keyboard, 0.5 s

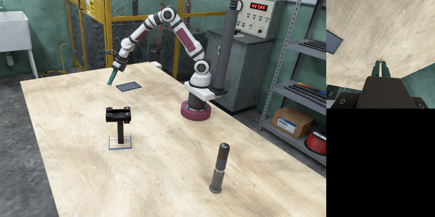R -271 605 1306, -42 90 -5, -24 -17 -96, 6. Camera 728, 3 50 86, 100 -6 0

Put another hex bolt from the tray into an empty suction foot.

> d11 r49 s100 i4 q1 j14 x3
